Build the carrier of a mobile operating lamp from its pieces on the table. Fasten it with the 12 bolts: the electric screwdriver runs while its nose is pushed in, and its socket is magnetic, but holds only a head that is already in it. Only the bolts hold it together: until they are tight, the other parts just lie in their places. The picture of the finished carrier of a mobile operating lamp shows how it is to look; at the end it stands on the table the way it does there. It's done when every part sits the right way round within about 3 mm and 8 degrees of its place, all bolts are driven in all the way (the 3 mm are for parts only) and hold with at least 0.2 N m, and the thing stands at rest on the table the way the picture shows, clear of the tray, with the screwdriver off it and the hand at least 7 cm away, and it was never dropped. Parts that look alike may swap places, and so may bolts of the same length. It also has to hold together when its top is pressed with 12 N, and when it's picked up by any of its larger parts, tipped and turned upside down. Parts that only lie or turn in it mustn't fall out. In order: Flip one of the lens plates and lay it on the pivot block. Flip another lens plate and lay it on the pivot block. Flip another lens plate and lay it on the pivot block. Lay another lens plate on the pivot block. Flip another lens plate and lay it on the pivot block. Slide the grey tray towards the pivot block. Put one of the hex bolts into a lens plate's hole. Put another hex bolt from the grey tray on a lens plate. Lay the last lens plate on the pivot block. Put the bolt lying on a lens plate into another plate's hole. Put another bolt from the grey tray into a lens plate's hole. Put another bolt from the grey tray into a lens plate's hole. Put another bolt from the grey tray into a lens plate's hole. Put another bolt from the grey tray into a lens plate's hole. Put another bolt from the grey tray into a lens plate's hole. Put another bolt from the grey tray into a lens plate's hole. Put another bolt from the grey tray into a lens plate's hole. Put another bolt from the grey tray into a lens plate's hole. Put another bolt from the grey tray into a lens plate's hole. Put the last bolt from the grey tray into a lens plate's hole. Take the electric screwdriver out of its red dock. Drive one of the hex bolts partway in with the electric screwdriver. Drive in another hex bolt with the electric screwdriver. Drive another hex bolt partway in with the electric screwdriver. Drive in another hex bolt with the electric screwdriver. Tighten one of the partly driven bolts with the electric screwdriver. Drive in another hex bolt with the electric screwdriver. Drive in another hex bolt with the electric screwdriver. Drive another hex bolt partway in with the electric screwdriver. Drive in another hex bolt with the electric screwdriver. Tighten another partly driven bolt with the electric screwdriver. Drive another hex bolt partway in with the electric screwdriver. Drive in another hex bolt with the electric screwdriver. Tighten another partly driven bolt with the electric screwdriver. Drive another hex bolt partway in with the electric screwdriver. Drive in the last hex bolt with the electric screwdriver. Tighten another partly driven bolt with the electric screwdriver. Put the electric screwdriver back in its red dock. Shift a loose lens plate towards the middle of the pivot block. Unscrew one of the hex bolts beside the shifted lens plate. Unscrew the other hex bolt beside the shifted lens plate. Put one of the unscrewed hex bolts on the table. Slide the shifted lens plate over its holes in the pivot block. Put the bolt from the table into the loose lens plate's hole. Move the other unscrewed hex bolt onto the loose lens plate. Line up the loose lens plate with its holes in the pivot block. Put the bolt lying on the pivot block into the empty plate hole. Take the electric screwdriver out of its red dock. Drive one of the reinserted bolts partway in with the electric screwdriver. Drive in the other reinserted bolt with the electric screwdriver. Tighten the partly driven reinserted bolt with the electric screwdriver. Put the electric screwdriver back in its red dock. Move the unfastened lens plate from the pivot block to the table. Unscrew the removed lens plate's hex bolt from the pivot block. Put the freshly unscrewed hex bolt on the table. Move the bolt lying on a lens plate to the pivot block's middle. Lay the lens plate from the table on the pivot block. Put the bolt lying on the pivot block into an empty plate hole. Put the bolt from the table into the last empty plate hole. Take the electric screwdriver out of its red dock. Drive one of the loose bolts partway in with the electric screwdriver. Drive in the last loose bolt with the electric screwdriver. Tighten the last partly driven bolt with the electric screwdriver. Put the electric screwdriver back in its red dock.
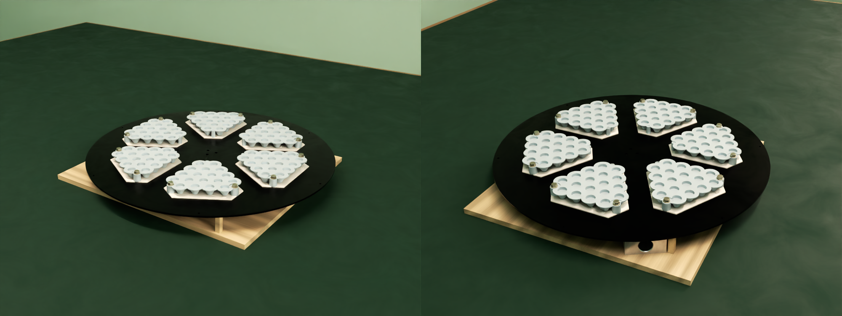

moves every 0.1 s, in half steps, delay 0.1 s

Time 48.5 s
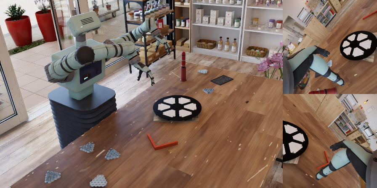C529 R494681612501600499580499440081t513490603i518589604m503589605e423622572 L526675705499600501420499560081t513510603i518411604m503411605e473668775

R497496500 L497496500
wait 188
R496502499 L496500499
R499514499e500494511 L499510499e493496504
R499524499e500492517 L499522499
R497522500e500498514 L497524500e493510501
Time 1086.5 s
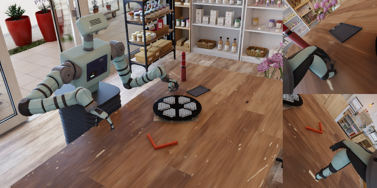C529 R437717560502600500589498455081t513489603i518587605m503589605e342683563 L544752710511597477420496440006t515474590i515447592m505463561e461745737

L494474508m500500502e511496506
L496476507
L497482506
hold
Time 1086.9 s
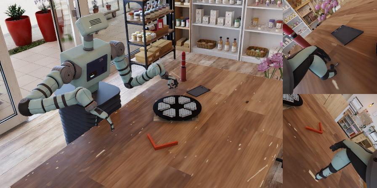C529 R436717560502600499589498455081t513489603i518587605m503589605e342683563 L543748712511597477420495440006t515474590i515447592m505463562e463745737

L499494501
hold
hold
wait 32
Le504498507
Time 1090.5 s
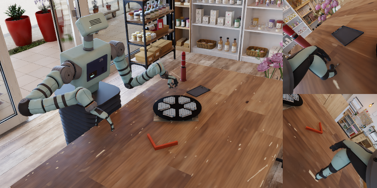C529 R437717560502600500589498455081t513489603i518587605m503589605e342683563 L543747712511597477420495440006t515474590i515447592m505463562e463745736

Le517490537
Le532478567
Le539468580
Le543458581
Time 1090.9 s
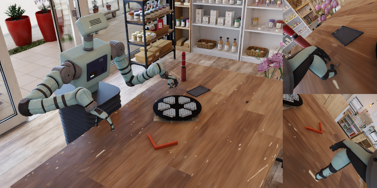C529 R437717560502600500589498455081t513489603i518587605m503589605e342683563 L543747712512597478420496440006t515474590i515447592m505463562e468740749

Le549448578
Le553438577
Le556430568
Le557420561
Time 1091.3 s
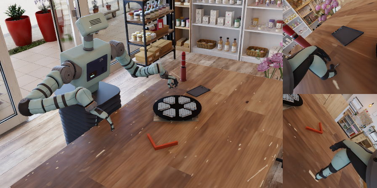C529 R437717560502600500589498455081t513489603i518587605m503589605e342683563 L543747712512597478420496440006t515474590i515447592m505463562e479727766

Le555418550
Le535446527
L499496501
hold
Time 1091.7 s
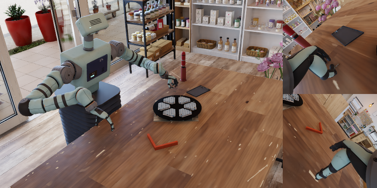C529 R437717560502600499589498455081t513489603i518587605m503589605e342683563 L543747712512597478420496440006t515474590i515447592m505463562e486716773

L499496501500500500500
hold
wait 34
L499496499500502500500
L499492496500508500500
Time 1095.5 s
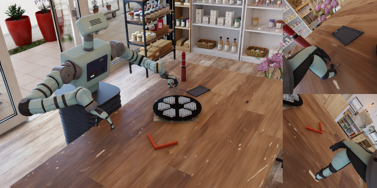C529 R437717560502600499589498455081t513489603i518587605m503589605e342683563 L543747712512597478420496440006t515474590i515447592m505463562e486716773

L497488491500516500500
L499482487500526500500
L500480483500534500500
L499478482500536500500
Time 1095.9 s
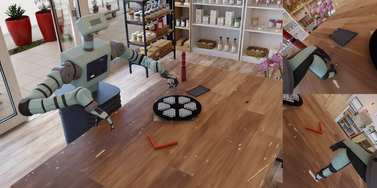C529 R437717560502600499589498455081t513489603i518587605m503589605e342683563 L543745709508597477412496454006t515474590i515447592m505463562e488712775

L497476480499536499500
L497476480497538500500
L497478480499538501500
L497478483500536500500
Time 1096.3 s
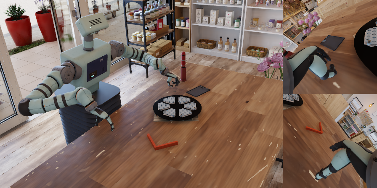C529 R437717560502600499589498455081t513489603i518587605m503589605e342683563 L543740704501597475402496481006t515474590i515447592m505463562e489706778

L497478483500536500500
L497476483499538501500
L497474483497538500500
L499478482499536499500
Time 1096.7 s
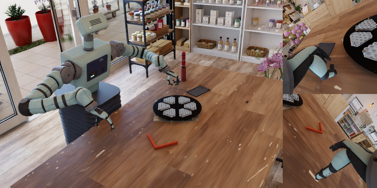C529 R437717560502600499589498455081t513489603i518587605m503589605e342683563 L543736699493597476401495510006t515474590i515447592m505463562e491701780

L500482483500536500500
L499488487499538501500
L501494493499538501500
L503498497500536500500
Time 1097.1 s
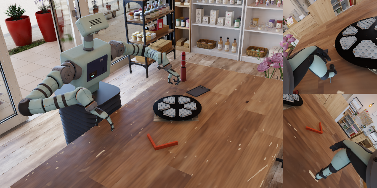C529 R437717560502600499589498455081t513489603i518587605m503589605e342683563 L543733695486597479407495538006t515474590i515447592m505463562e492698780

L503500497499536499500
L501502499499536499500
L501502499500536500500
L501500499500538500500
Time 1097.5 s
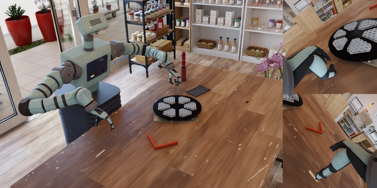C529 R437717560502600499589498455081t513489603i518587605m503589605e342683563 L544734694481597483421496562006t515474590i515447592m505463562e494697779

L501502499500538500500
L500502500500538500500
L500502500500536500500e513514479
L500502497500536500500
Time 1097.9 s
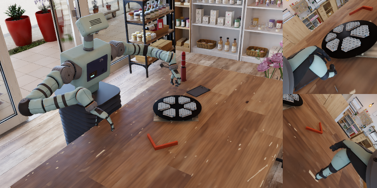C529 R437717560502600499589498455081t513489603i518587605m503589605e342683563 L544735693477597490443495582006t515474590i515447592m505463562e496698776

L503504497500538500500
L504506501500538500500
L503508506500536500500
L503510511500536500500
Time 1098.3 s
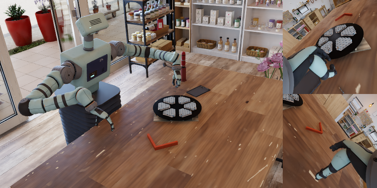C529 R437717560502600499589498455081t513489603i518587605m503589605e342683563 L545737693475597496469495595006t515474590i515447592m505463562e500700771

L503510514500536500500
L503512514500536500500
L504514516501536499500
L503514517501538499500
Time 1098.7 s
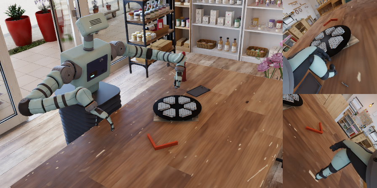C529 R437717560502600499589498455081t513489603i518587605m503589605e342683563 L546740695475597503496496600006t515474590i515447592m505463562e503701766

L503514517500538500500
L503514517500536500500
L503514517501536499500
L503514517501536499500
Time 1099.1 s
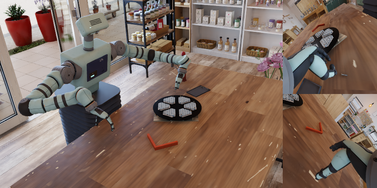C529 R437717560502600499589498455081t513489603i518587605m503589605e342683563 L546744699477597510525496597006t515474590i515447592m505463562e506702761

L504512516500536500500
L503512514500536500500
L501510513501530499500
L501506510501522499500
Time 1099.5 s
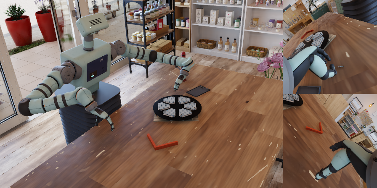C529 R437717560502600499589498455081t513489603i518587605m503589605e342683563 L547748702481597516551496586006t515474590i515447592m505463562e509702755

L500502506500512500500
hold
hold
hold
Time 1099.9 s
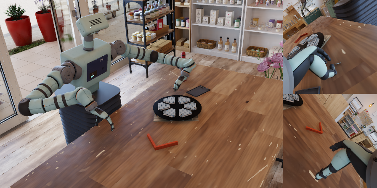C529 R437717560502600499589498455081t513489603i518587605m503589605e342683563 L547749703482597518557496582006t515474590i515447592m505463562e510702753

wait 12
L497498503
L497500503501502499500
L496500504
L493502504500502500500
